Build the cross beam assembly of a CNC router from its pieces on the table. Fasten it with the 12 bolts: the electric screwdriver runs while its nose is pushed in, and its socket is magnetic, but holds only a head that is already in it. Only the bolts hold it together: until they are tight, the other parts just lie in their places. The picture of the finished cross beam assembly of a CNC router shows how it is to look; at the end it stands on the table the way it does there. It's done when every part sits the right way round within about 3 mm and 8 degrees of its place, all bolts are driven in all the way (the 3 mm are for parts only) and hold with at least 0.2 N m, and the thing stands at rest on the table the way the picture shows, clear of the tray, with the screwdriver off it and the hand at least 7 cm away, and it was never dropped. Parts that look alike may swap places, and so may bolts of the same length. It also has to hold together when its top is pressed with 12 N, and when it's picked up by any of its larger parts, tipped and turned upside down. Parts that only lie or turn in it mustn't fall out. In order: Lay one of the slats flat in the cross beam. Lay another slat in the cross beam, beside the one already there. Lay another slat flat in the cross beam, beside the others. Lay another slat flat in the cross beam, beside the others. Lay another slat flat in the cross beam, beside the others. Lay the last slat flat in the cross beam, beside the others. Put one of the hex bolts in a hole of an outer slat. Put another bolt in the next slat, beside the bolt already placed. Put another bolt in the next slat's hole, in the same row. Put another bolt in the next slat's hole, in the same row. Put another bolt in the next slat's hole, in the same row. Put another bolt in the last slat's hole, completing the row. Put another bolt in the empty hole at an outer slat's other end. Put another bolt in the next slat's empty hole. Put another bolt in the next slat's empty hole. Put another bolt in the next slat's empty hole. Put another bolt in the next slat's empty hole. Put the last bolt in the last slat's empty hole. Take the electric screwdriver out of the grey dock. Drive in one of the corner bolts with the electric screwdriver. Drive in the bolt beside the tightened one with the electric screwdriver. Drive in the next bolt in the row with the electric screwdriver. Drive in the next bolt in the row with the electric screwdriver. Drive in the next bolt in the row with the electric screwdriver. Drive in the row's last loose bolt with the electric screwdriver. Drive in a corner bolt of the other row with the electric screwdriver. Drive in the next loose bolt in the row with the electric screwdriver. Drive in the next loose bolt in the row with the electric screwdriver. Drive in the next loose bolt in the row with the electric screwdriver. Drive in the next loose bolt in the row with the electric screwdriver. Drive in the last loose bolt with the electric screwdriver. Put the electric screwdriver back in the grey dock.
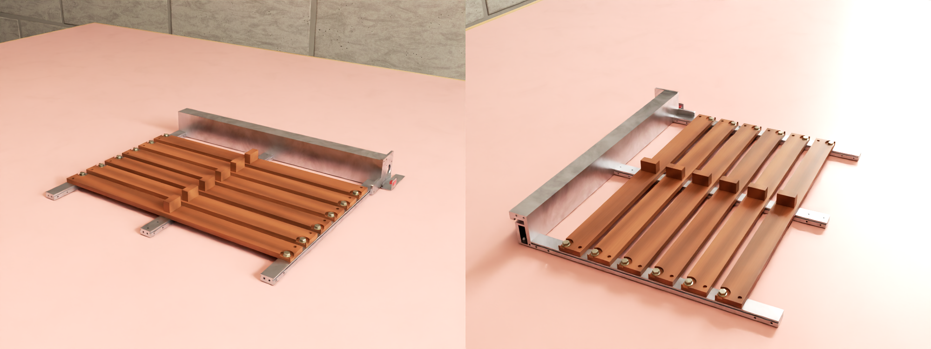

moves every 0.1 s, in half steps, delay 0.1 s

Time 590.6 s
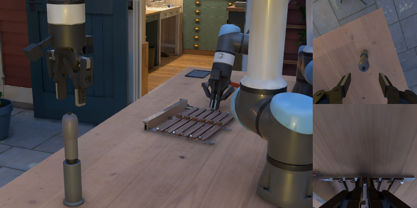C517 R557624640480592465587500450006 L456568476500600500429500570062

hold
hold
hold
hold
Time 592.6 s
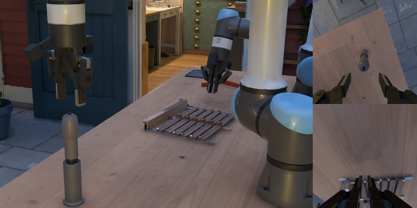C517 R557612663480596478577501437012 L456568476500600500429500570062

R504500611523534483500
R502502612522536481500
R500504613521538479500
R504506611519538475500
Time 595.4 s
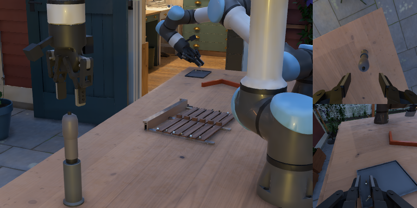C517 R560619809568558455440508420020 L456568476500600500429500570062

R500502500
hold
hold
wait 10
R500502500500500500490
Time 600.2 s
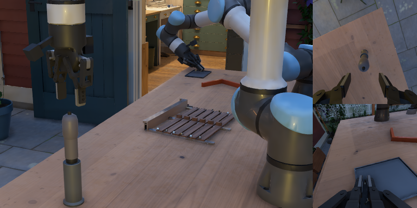C517 R561624808568558455441508420010 L456568476500600500429500570062

hold
hold
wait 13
R500494500
R499486498
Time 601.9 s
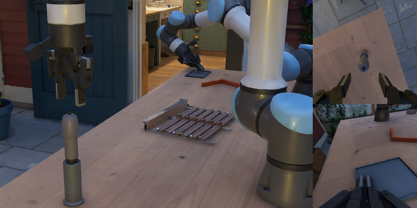C517 R561624808568558455441508420006 L456568476500600500429500570062

R500480500
R499476498
R500468487500498500500
R498456468504496503500
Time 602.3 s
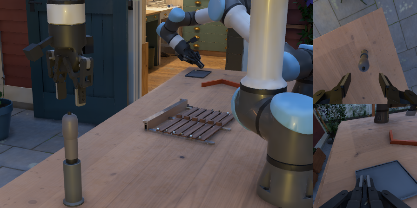C517 R561619806569558455441508420006 L456568476500600500429500570062

R495458443506490508500
R494468417508482512500
R494484403511476515500
R493490397513474518500
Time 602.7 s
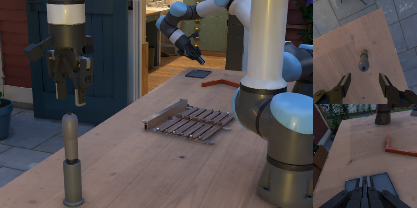C517 R560612793569563464448508415006 L456568476500600500429500570062

R493494397511472524500
R492494398510470526500
R491496396510468526500
R491500396508466527500
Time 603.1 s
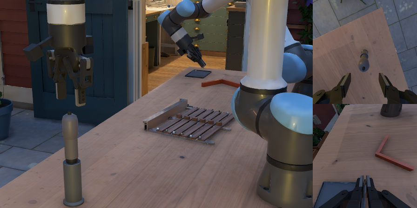C517 R559611767562578487469509405006 L456568476500600500429500570062

R493500395506464531500
R493498397504462531500
R493498395502462532500
R491500396499462531500
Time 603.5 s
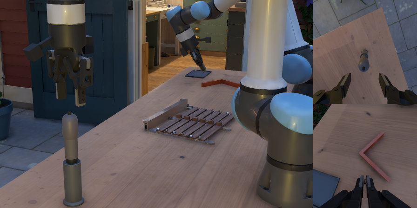C517 R557612747547588504492508401006 L456568476500600500429500570062

R490500394496460533500
R489500392493458532500
R488500391490460531500
R489502392488460530500
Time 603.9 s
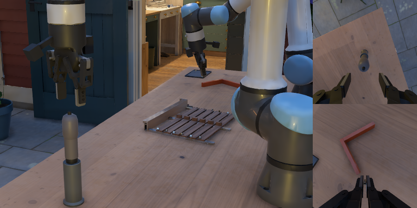C517 R555612724522597512521507402006 L456568476500600500429500570062

R491502392485460529500
R492500393482460528500
R491498396480460527500
R490500394479460525500
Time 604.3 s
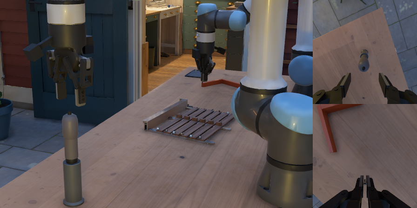C517 R553612698496600503551505414006 L456568476500600500429500570062

R491500396479462521500
R492500393478464519500
R492498393477468517500
R494496392478470515500
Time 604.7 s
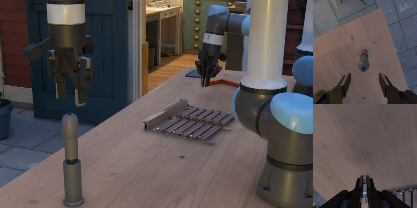C517 R552612675483598486572503430006 L456568476500600500429500570062

R494498392479470512500
R494502399480474509500
R493510410483480506500
R494516426486484504500
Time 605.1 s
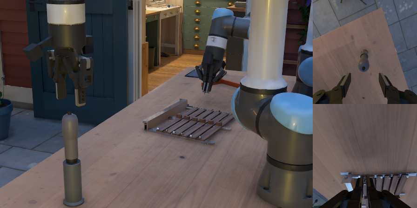C517 R551612655480594472583501444006 L456568476500600500429500570062

R494520445490490502500
R496524464495494503500
R498524481
R499518494
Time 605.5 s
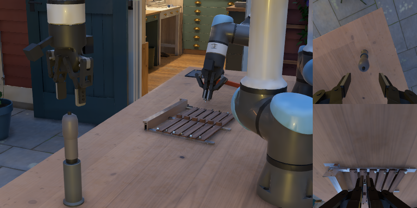C517 R551616644480592466587500450006 L456568476500600500429500570062

R500510500
R498504501
hold
hold
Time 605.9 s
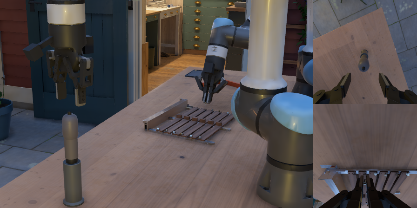C517 R550618644480592466587500450006 L456568476500600500429500570062

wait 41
R500504500
R500510500
R502512499
R502512499
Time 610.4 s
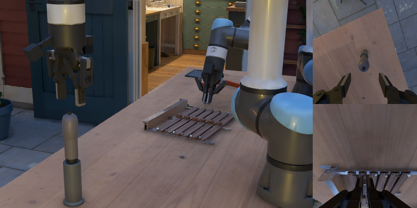C517 R550619644480592466587500450006 L456568476500600500429500570062

R500510500
R500510500
R500508500
R500506500
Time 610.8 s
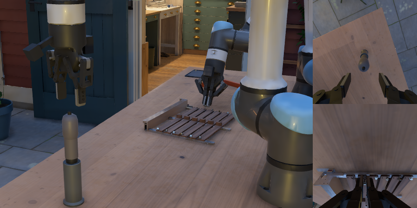C517 R551621644480592466587500450006 L456568476500600500429500570062

R500504500
R500504500
hold
R500502500
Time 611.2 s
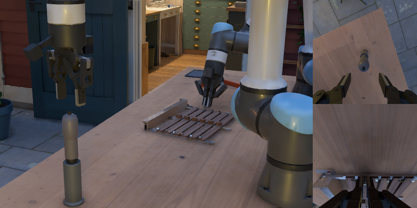C517 R550623644480592466587500450006 L456568476500600500429500570062

R500502500
R500502500
R500504500
R500504500
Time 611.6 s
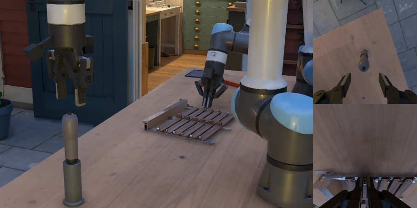C517 R550623644480592466587500450006 L456568476500600500429500570062

R500504500
R500504500
hold
R500500500
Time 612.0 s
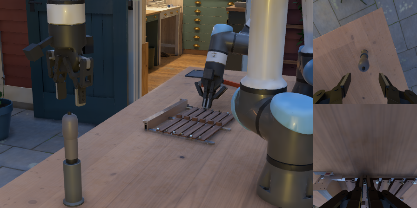C517 R550624644480592466587500450006 L456568476500600500429500570062

hold
hold
hold
hold
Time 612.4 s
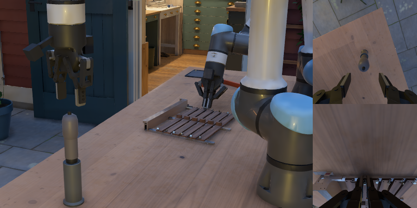C517 R550624644480592466587500450006 L456568476500600500429500570062

hold
hold
hold
hold
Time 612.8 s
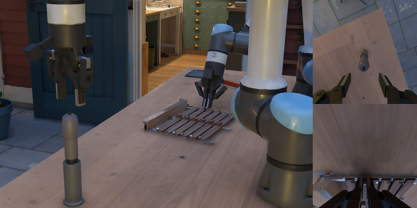C517 R550624644480592466587500450006 L456568476500600500429500570062

hold
hold
hold
hold
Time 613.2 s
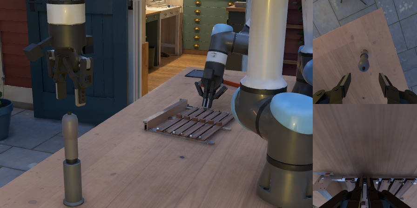C517 R550624644480592466587500450006 L456568476500600500429500570062

hold
hold
hold
hold
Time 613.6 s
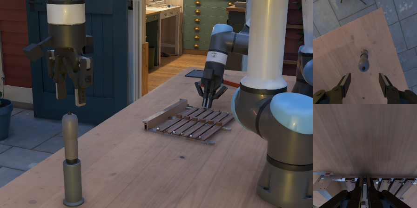C517 R550624644480592466587500450006 L456568476500600500429500570062

hold
hold
hold
hold
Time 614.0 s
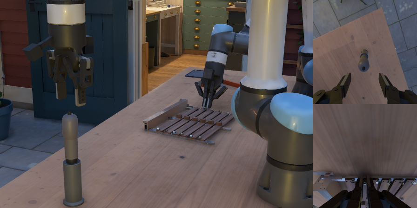C517 R550624644480592466587500450006 L456568476500600500429500570062

hold
hold
hold
R500500500500500500514
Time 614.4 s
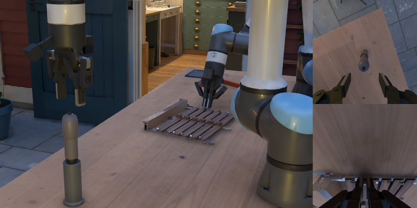C517 R550624644480592466587500450006 L456568476500600500429500570062

R500500500500500500506
hold
hold
R500498500
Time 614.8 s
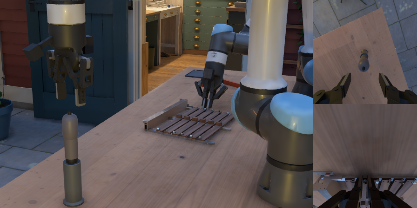C517 R550624644480592466587500450012 L456568476500600500429500570062

R500492500
R500484500
R499478498
R499476503
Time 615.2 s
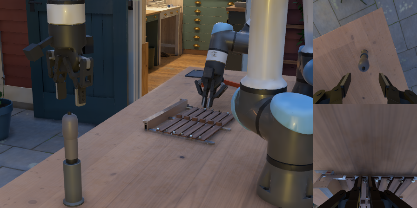C517 R550622644480592466587500450012 L456568476500600500429500570062

R499468521
R501462544504498498500
R504468569509496496500
R505480590513496494500
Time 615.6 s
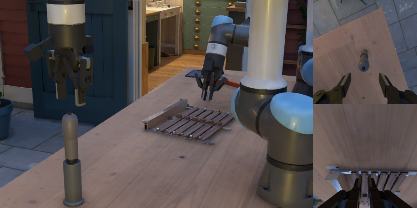C517 R550615649480592467587501451012 L456568476500600500429500570062

R506490601516494492500
R506494606520494491508
R504498607523492492500
R503500609523492493500
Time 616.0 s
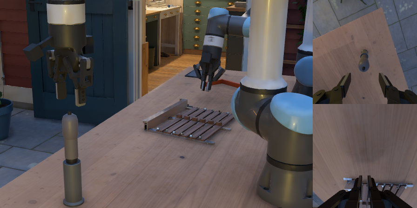C517 R552612669485596476589502454020 L456568476500600500429500570062

R506502608525492493500
R507502605527492492500
R506502608529490491500
R505502608530490493500
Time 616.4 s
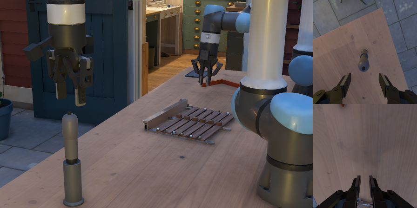C517 R553612695492599494592505461020 L456568476500600500429500570062

R504502611530490493500
R503500609531488494500
R501500610532488494500
R502502607533488495500
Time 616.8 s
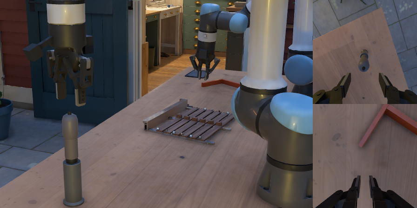C517 R554612716496599512595508469020 L456568476500600500429500570062

R502502607531488496500
R502500607531488496500
R503502609531488496500
R501504610532488498500
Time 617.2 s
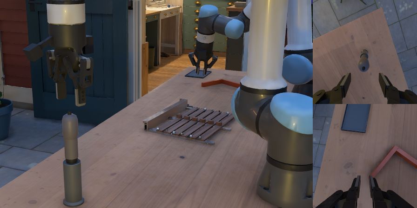C517 R554612739497595532597510480020 L456568476500600500429500570062

R500504608532488498500
R503502605530488499500
R506500606529488500500
R505500610527488501500
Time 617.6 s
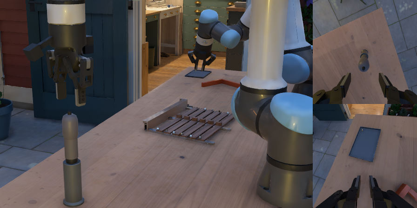C517 R555613763494586551599512491020 L456568476500600500429500570062

R501500610527490501500
R500502608525490501500
R502506603522490501500
R504508598521492501500
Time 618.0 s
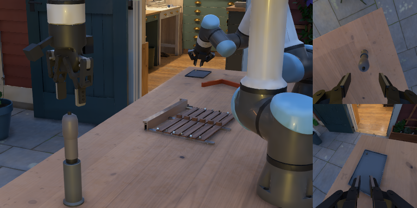C517 R555613789489574566599513502020 L456568476500600500429500570062

R502510585516494501500
R504514573513494500500
R502520552510496502500
R500526533507498501500
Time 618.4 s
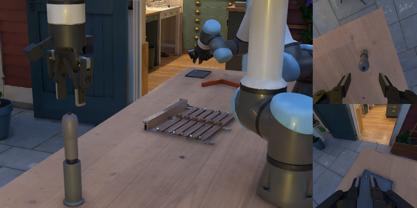C517 R556614805486568572599512508020 L456568476500600500429500570062

R500522518
R501518506503498501500
hold
hold
